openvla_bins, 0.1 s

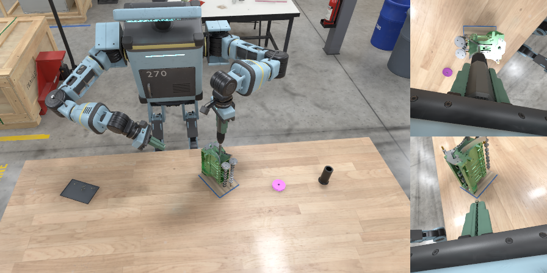R -183 43 1300, 79 47 39, -8 72 -69, 2. L 64 -36 1190, 0 69 72, -42 -65 63, 31. Base. Camera 1191, 0 -69 -72

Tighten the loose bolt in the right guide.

128 128 128 128 128 128 0 128 128 128 128 128 128 0 128 128 128
